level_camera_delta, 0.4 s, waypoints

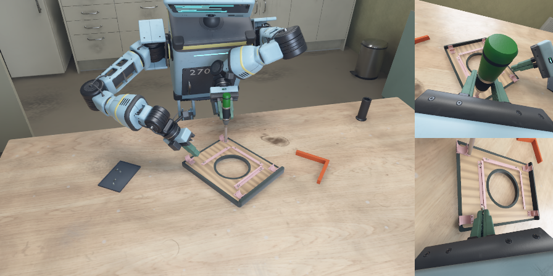R -55 801 968, 61 79 6, 69 -49 -53, 2. L 67 717 1094, 8 55 -83, -100 0 -9, 31. Base. Camera 876, -1 60 80, 100 1 0

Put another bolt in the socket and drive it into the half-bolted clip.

R541500501548555493499 L500500500501500500469 B500500500
